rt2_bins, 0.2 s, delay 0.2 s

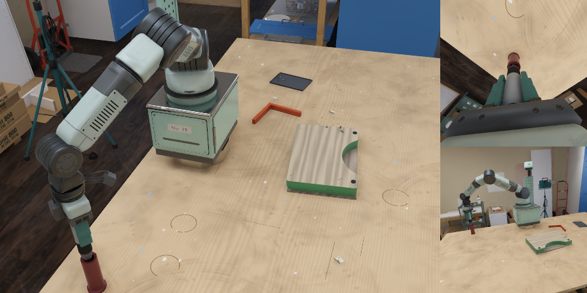R -41 -601 942, 0 0 -100, 81 -59 0, 32. Camera 557 -1236 1749, -30 76 -58, 94 34 -5

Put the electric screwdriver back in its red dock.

0 128 128 126 128 128 128 255
